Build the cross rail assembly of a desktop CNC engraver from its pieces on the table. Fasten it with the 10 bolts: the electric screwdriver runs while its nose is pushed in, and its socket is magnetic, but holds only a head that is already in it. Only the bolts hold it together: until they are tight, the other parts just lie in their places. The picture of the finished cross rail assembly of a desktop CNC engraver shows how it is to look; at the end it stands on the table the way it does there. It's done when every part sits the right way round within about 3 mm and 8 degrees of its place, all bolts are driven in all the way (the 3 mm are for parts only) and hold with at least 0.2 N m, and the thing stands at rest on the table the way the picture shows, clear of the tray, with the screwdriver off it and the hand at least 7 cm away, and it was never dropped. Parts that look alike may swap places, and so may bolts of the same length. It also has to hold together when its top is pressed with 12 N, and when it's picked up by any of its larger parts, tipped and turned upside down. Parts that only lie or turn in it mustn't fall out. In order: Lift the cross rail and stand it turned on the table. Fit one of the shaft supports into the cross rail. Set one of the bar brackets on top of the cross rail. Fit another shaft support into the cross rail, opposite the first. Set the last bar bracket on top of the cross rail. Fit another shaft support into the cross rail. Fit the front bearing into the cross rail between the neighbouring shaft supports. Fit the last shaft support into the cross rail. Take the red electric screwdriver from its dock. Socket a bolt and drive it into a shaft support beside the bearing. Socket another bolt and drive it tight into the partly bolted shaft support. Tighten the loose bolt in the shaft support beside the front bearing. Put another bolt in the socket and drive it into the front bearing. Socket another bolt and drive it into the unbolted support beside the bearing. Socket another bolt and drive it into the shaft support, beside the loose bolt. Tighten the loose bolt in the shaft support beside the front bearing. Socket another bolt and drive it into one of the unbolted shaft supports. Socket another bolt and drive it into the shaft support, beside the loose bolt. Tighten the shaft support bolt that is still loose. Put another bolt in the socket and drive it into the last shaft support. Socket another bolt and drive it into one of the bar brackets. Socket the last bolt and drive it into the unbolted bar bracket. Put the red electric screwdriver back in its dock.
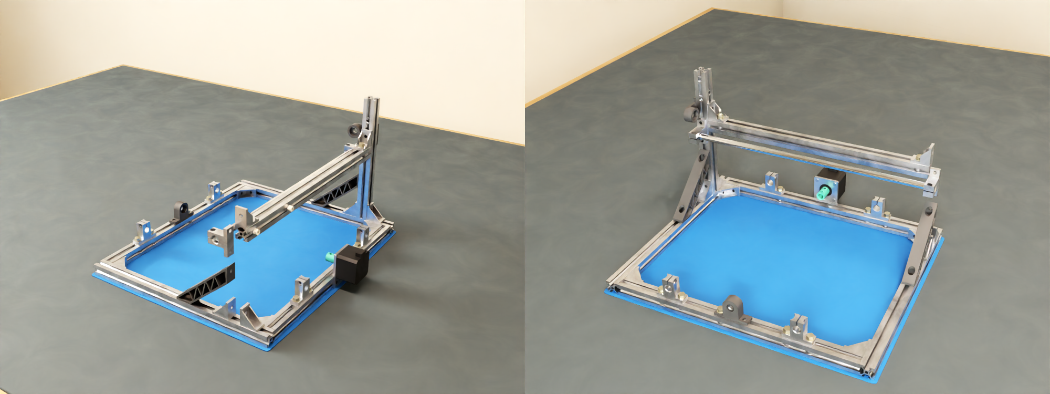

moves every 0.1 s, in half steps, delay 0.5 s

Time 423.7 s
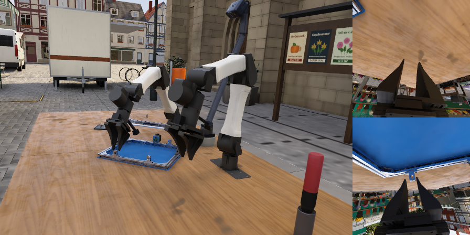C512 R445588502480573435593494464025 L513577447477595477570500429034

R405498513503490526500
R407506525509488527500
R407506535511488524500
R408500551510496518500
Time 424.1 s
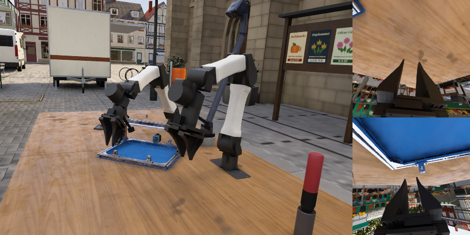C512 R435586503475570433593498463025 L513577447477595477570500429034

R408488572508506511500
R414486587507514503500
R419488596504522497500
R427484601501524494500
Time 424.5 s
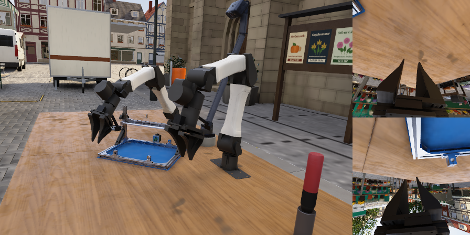C512 R419584506468567433594513468025 L513577447477595477570500429034

R436480607501526494500
R441480610501526494500
R443484612503526493500
R446490617502526491500
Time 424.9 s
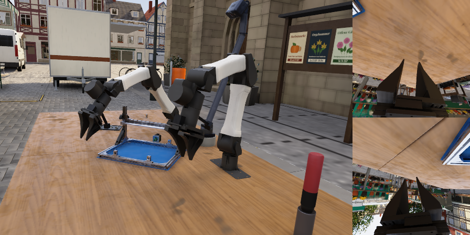C512 R404585518462569438592519465025 L513577447477595477570500429034

R452498624502526489500
R458502627502526489500
R464504626502528489500
R470500624500528492500
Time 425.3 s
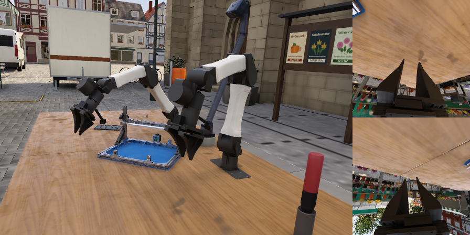C512 R392583535455570445586517452025 L513577447477595477570500429034

R476496621500528492500
R482494624500528492500
R487494625498528490500
R493496628498528490500
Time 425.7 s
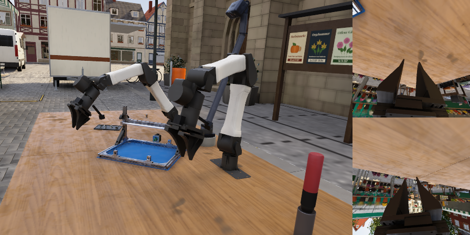C512 R383584556451574454578514439025 L513577447477595477570500429034

R495496626500528490500
R501498624500526492500
R507500623500524492500
R515500625502524491500
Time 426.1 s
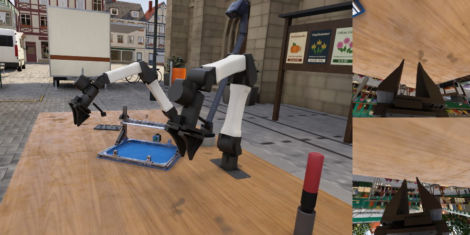C512 R378585576447576463568512428025 L513577447477595477570500429034

R517494625502524491500
R522492626500524492500
R526496627500524492500
R529498625500524492500
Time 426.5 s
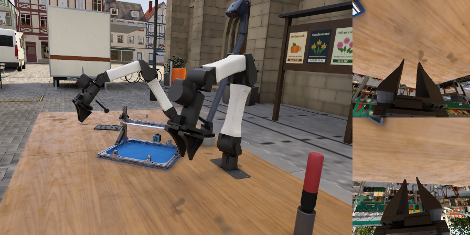C512 R376585598446579472556509418025 L513577447477595477570500429034

R533498624500526492500
R541496620500526492500
R550496616498526492500
R556498615498524490500
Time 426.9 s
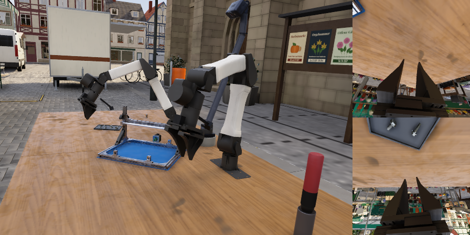C512 R377586616446582479545508411025 L513577447477595477570500429034

R558498617498526490500
R564500614498526490500
R570500606496526493500
R575500597496526493500
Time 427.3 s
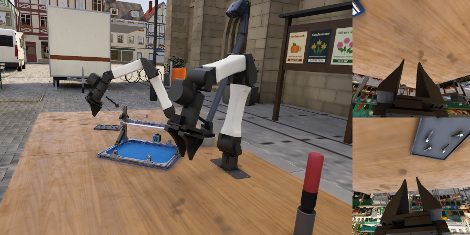C512 R382586640448585489530506405025 L513577447477595477570500429034

R576502593496526493500
R579506586496526491500
R584512581494524489500
R581522565493520487500
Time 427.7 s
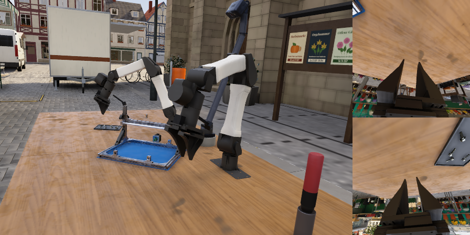C512 R391587660451587497514504401025 L513577447477595477570500429034

R569534549493514487500
R551530529494508489500
R532520516494504493500
R518514507
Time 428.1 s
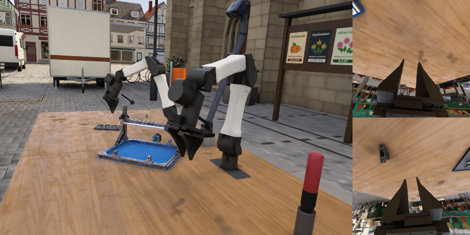C512 R403588677455589503498502400025 L513577447477595477570500429034

hold
hold
hold
hold
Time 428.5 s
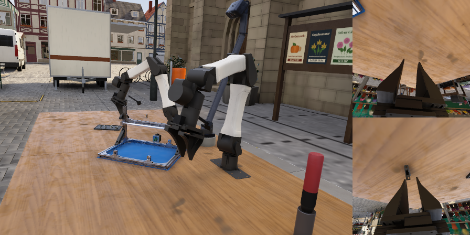C512 R413592685461592504490500400025 L513577447477595477570500429034

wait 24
R507514496
R503516495497498496500
R497522495500498498500
R493530495500496498500
R489536496500496498500
R489538494498494498500
R491536494498494498500
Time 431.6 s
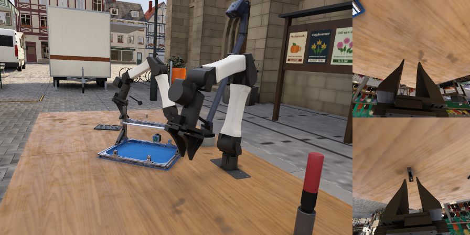C512 R414593686461592504490500401025 L513577447477595477570500429034

R493532493
R494526493
R497518495
hold
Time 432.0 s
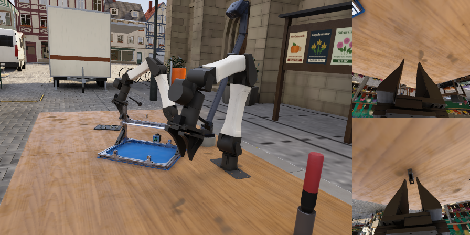C512 R412596686462592504491500400025 L513577447477595477570500429034

R499512496498498498475
hold
hold
hold
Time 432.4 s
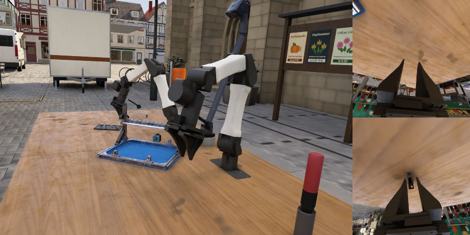C512 R411599686462592503492500400025 L513577447477595477570500429034

hold
hold
hold
hold
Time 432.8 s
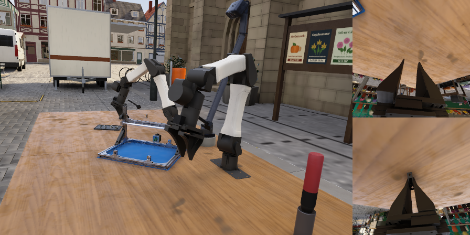C512 R411599686462592503492500400010 L513577447477595477570500429034

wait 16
R499508496
R498500498500500500500
R496488499
R496476499500498502500
R493466495503496504500
R487464486503492505500
R485466477501488504500
R488474462500482502500
R489482447500476502500
R485486434500468502500
R486492419500462500500
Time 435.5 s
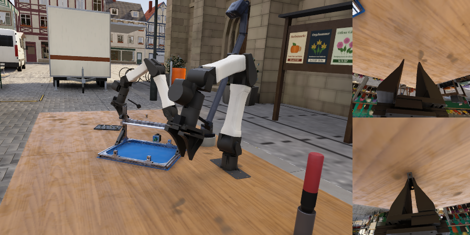C512 R411598685462593502493500400010 L513577447477595477570500429034

R489498406500458498500
R494498399500456498500
R500500398500456498500
R502498400500456498500
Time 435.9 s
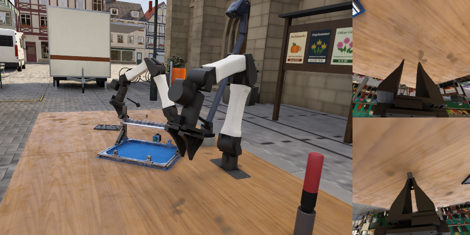C512 R409595679462592498503500400010 L513577447477595477570500429034

R504498401500456498500
R506496401500454500500
R510496400500454500500
R513496402500454500500
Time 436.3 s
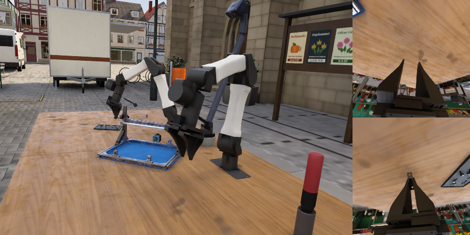C512 R406595664464593490527500404010 L513577447477595477570500429034

R513496405500456498500
R518496409500456498500
R525496411500454500500
R532496414498454500500
